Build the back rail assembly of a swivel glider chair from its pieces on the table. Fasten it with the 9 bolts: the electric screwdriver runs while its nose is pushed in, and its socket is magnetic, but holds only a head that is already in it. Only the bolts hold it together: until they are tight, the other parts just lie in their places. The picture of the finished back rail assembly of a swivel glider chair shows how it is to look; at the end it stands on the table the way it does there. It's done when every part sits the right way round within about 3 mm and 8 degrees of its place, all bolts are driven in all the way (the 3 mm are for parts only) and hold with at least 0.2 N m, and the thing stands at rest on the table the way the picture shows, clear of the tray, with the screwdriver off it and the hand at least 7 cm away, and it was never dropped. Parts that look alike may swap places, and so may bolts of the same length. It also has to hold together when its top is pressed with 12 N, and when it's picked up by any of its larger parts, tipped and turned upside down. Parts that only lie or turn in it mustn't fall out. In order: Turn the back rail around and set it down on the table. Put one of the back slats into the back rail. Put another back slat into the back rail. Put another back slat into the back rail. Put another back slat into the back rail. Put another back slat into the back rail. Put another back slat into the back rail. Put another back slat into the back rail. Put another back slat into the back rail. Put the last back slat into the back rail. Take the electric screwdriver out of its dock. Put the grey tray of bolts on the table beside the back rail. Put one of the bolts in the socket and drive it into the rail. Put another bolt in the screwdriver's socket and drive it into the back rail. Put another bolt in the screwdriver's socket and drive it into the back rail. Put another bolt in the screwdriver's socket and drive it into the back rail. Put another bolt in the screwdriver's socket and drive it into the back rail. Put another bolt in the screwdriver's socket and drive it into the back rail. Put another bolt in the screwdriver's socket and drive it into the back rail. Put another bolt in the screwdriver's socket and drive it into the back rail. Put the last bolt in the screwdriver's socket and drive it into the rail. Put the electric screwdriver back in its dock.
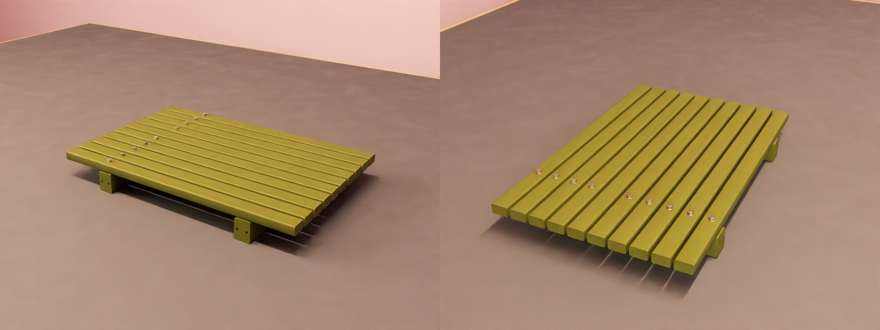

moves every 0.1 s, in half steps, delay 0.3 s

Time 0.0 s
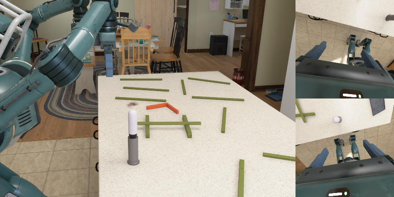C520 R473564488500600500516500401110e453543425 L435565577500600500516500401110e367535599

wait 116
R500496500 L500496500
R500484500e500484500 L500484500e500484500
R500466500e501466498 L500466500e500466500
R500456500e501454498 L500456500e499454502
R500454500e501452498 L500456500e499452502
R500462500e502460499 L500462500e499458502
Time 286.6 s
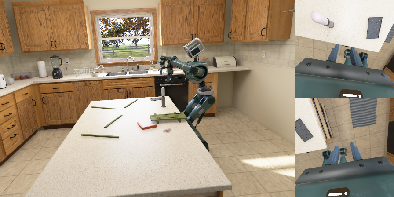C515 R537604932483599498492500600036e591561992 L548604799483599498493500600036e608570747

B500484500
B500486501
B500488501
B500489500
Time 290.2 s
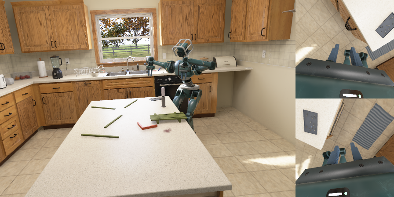C515 R500604913489599487427500568036e499561994 L597604822488599487428500569036e676570823

B503462566
B502463564
B502464562
B502465560
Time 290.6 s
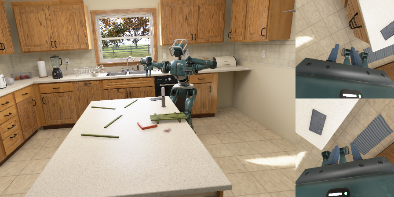C515 R495604899491599485414500552036e478561978 L609604830491599485415500552036e686570848

B502466558
B502467556
B502468555
B501471551
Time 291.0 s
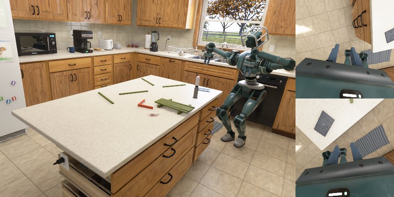C520 R671596821485599491451500587036e695553898 L737595705485599492452500588036e812561682

B501472548
B501474545
B501476542
B501478538
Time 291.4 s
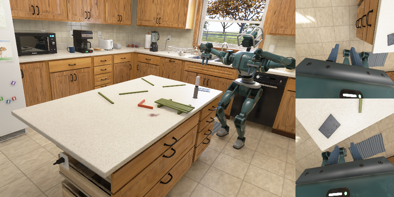C520 R664596811487599489437500578036e675553891 L748595708487599489438500578036e826561698

B501480534
B500482530
B500484527
B500487522
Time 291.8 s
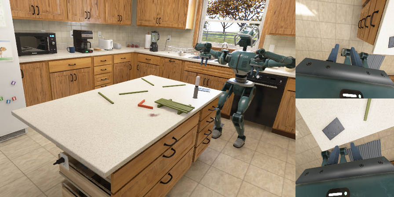C520 R660596803488599487427500569036e660553884 L756595711488599488428500570036e835561712

B500490517
B500493513
B500495509
hold
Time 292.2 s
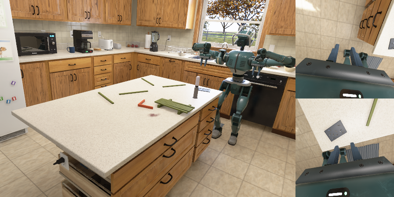C520 R658596798490599486422500563036e651553878 L761595715489599487423500563036e840561722

hold
hold
hold
hold
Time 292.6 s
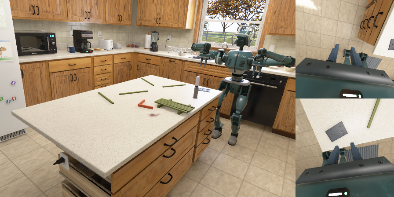C520 R657596796490599486420500560036e648553876 L763595716490599486421500561036e841561725

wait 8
B500499501
B499497502
B498494504
B497491505
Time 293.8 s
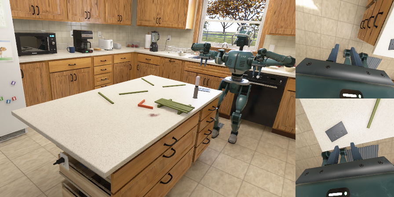C520 R657596796490599486420500560036e648553876 L763596715490599486421500561036e841561725

B497488507
B496486509
B496483511
B495480513
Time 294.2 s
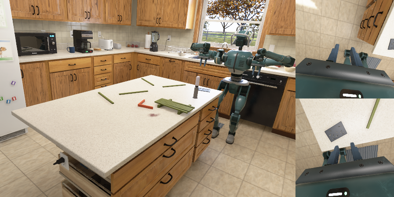C520 R656596797490599486420500559036e646553877 L763596718490599486420500560036e841561728

B494478514
B493476515
B493474517
B493471519
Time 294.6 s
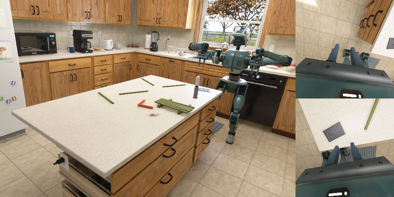C520 R652596799491599486417500556036e640553879 L762596724490599486418500557036e840561736

B492469520
B492468520
B491466521
B491465522
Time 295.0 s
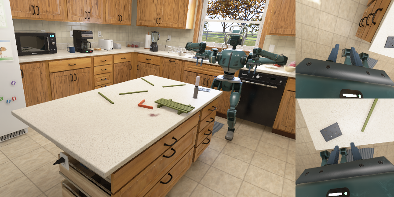C520 R647596802491599485414500552036e631553881 L761596733491599485415500553036e838561749

B491464523
B490463524
B490462525
B490462525
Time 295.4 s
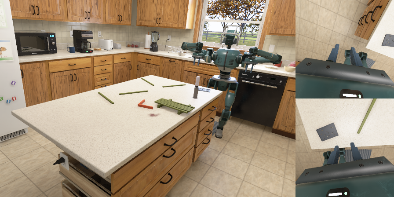C520 R640596806492599485411500546036e619553884 L758595745492599485412500547036e834561766

B490461525
B490461524
B490460525
B490461525
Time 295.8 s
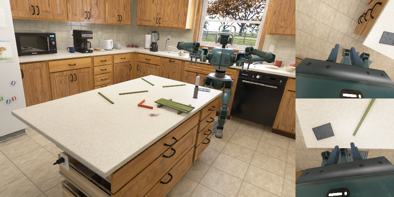C520 R632596810494599484408500539036e605553885 L754595758493599484408500540036e828561784

B490462524
B490462524
B491463524
B491465523
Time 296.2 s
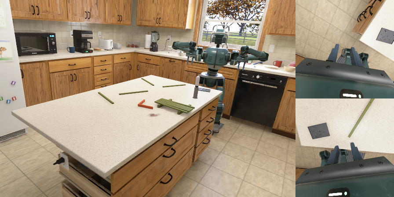C520 R623596813495599484405500532036e591553886 L749595770495599484406500533036e821561802

B491466522
B491467521
B492469519
B493470519
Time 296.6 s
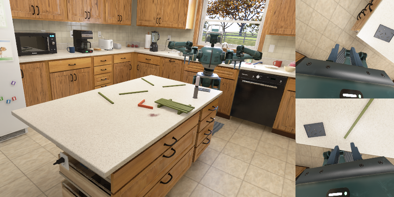C520 R615596815496599483403500525036e577553885 L744596781496599483403500526036e813561819

B493472518
B493475516
B494477514
B495479513
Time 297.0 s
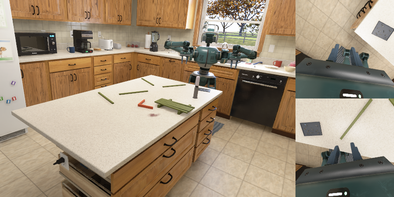C520 R608596816497599483402500519036e565553884 L738595791497599483402500520036e805561832

B495482512
B495485510
B496487508
B498490507
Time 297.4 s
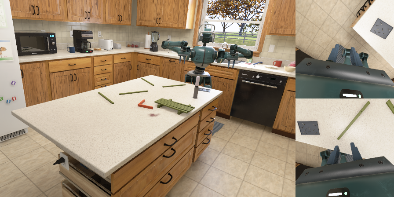C520 R602596817498599483401500515036e557553883 L734595797498599483401500516036e799561842

B498493505
B499496503
hold
hold
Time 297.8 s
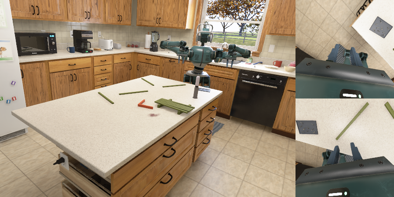C520 R600596817498599483401501512036e552553882 L732595801498599483401500513036e795561848

hold
hold
hold
hold
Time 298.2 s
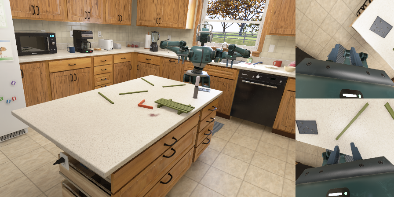C520 R600596817498599483401500512036e551553882 L732596801498599483401500513036e794561849

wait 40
R491504501500508500500
R478510502501518497500
R455520503501532495500
R436532506500550493500
R424540509500560493500
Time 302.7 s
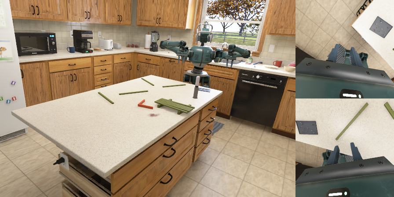C520 R599596817498599483401500514036e551553882 L732596801498599483401500513036e794561849

R416542511500564493500
R413542510500566493500
R415542507500568493500
R419540505499568494500
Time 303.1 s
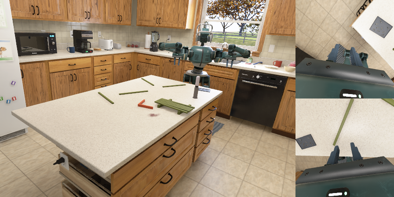C520 R586602818497599484412505547036e547559889 L732595801498599483401500513036e794561849

R418542507499568494500
R417542510499566494500
R416542511499566494500
R416542508499566494500
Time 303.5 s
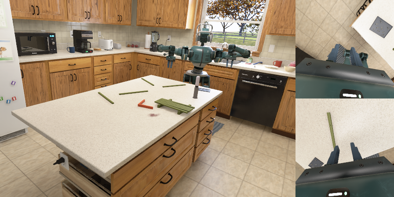C520 R567612820495599486448509585036e544566897 L732596801498599483401500513036e794561849

R418542507499566494500
R418542507497566495500e499502510
R418542507498568497500
R416542508498568497500
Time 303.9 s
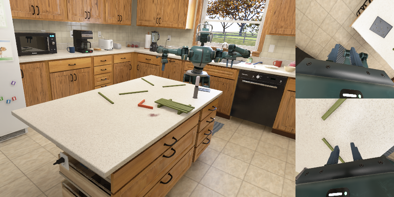C520 R549621822494599488497512599036e543571903 L732595801498599483401500513036e794561849

R418542507496566498500
R420540506496566498500
R420542506496564498500
R430544505496554498500
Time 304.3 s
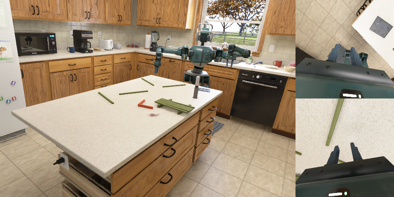C520 R530631824493599490548512587036e543571903 L732596801498599483401500513036e795561849

R446546504496542498500
R469538502497526499500
R488528503498512501500
R498516501
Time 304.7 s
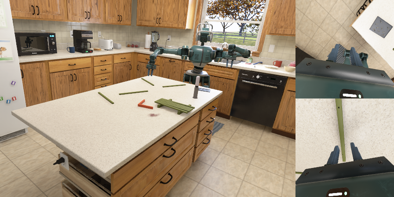C520 R513640825491599492582512555036e543573899 L732596801498599483401500513036e795561849

R500506500
hold
hold
hold
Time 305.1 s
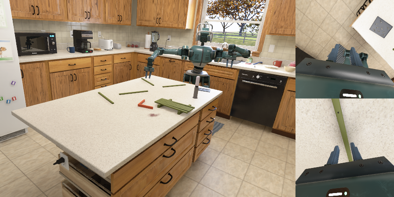C520 R509647825490599492589512544036e543574897 L732595801498599483401500513036e795561849

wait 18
R502510499
R502522499
R500534500502500499500
R500540500
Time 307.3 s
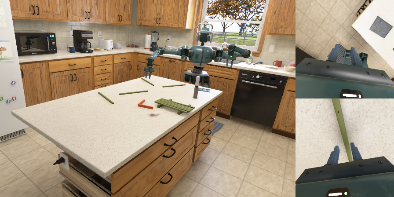C520 R509647825490599492589513544036e543574897 L732596801498599483401500513036e795561849

R500534500
R500524500
R500512500
hold
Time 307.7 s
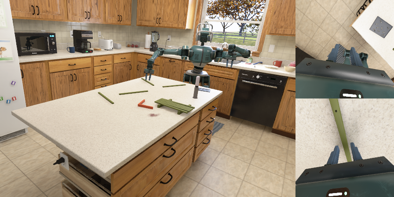C520 R509654825491599493589512544036e544575894 L732596801498599483401500513036e795561849

hold
R500500500500500500464
hold
hold
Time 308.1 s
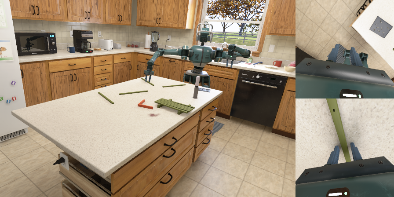C520 R509657825490599492589512544036e544576893 L732595801498599483401500513036e795561849

hold
hold
hold
hold
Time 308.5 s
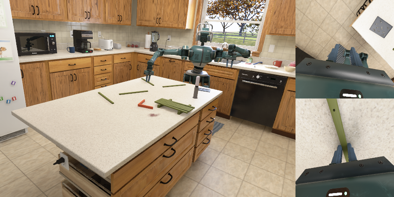C520 R509657825490599492589512544017e544576893 L732595801498599483401500513036e795561849

R501488502
R501474502
R500456500
R499440498
R499444498
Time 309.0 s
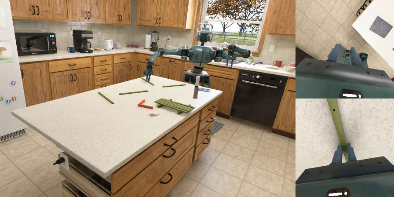C520 R509655825490599493589512545017e544576894 L732596801498599483401500513036e795561849

R500460500
R500478500
hold
hold
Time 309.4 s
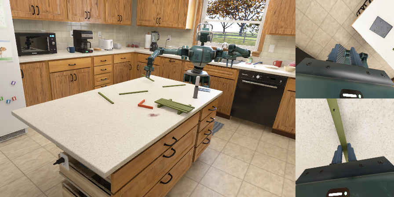C520 R509644825490599492589512544017e543574897 L732595801498599483401500513036e795561849

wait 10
R502498499 L498500501
R517496497499504494500 L486500504502498508500
R535492493499510487500 L467500508505496516500
R563484488501518474500 L442500512508492528500
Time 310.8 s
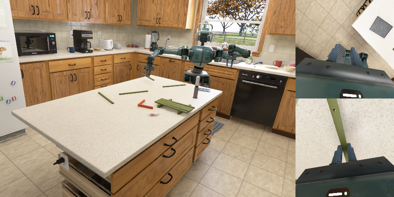C520 R509642825491599492589512544017e543573897 L732595801498599483401500513036e795561849

R587478482501524462500 L417500517512488539500
R602476479502526457500 L404502523516486546500
R607474476503528454500e502492487 L397502527517486551500e498516492
R608472475505528455500 L394500526518486552500
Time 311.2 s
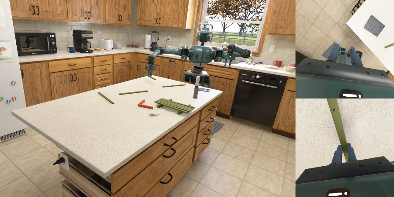C520 R517640824501600492593502537017e543573897 L724595803486598486401488509036e794561848

R609470476509528453500 L393498527521488550500
R609470479511528452500 L394498526524488551500
R607470480513526452500 L398498524524488551500e489530486
R609466479516524453500e502502485 L398496524524490551500
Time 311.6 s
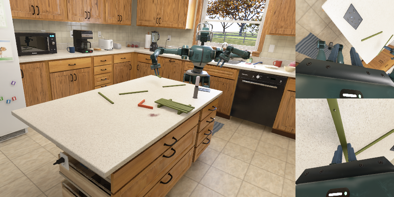C520 R540634819532594491594470517017e544572895 L702596808453588495412453495036e793565845

R605466477517524455500 L400494523525492550500
R607466473521522453500 L399494526528492551500
R606468474521520453500 L401496525527494549500
R604468475522518454500e506506475 L400494523527496549500
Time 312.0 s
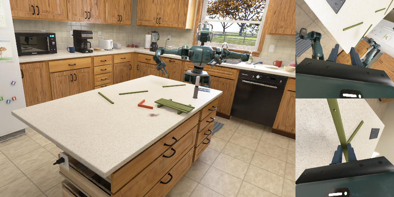C520 R564627814561579491578438494017e544573892 L679595813424565503436426478036e789571841

R605468477525516452500 L400492523527498549500
R603468478525512452500 L407492521526498543500
R600466477526512454500 L418494519523498538500
R596466477525510457500 L430496516515500526500e440564485
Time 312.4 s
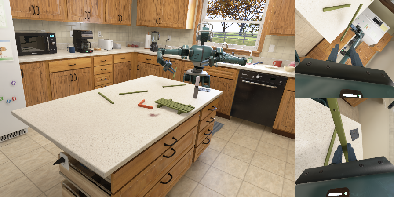C520 R588620808584554491550418472017e546574887 L657594818406531510468415458036e781583834

R590468479524506458500e514514466 L443500513509500515500
R565474484518504468500 L460500508
R541482491511502479500 L480500505
R521494497 L492502502
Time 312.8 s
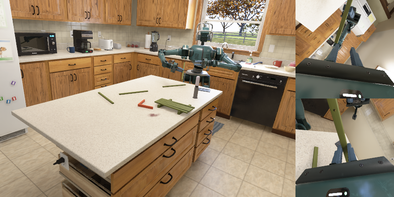C520 R610613804597524491517414451017e548579880 L638592823401503512491418444036e766601830

hold
R500500500500500500500
hold
hold
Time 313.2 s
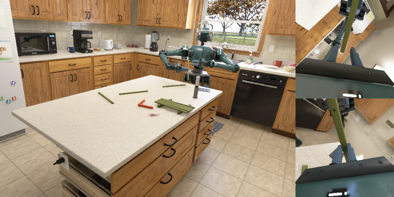C520 R621609801599508491501418443017e550580876 L633592824401500512493418443036e761602828

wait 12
L498498501
L489498502
L481500504
L472500503
L465498504
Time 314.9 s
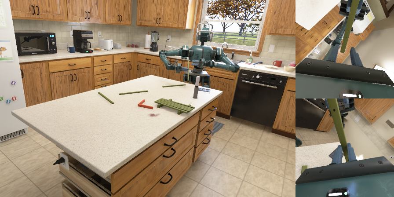C520 R621609801599508491501418443017e550580876 L632592824401500512493418443036e761601828

L468498505
L472500503
L479500503
L485500502
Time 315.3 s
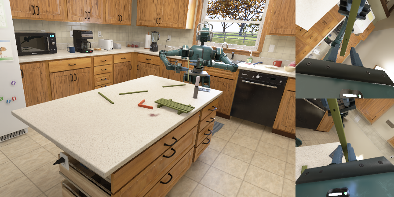C520 R621609801599508491501418443017e550580876 L626592825401500512493418443036e756600825

hold
hold
L500500500500500500464
L500500500
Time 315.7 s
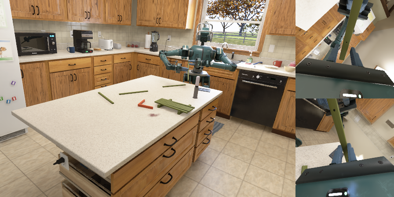C520 R621609801599508491501418443017e550580876 L621592825401500512493418443036e751598823

hold
hold
hold
hold
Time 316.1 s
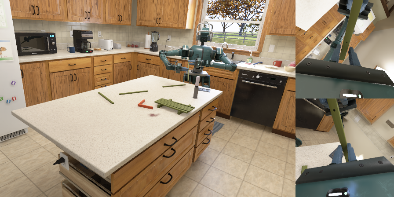C520 R621609801599508491501418443017e550580876 L621592825401500512493418443022e751598823

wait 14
R500500500500500500519
hold
hold
hold
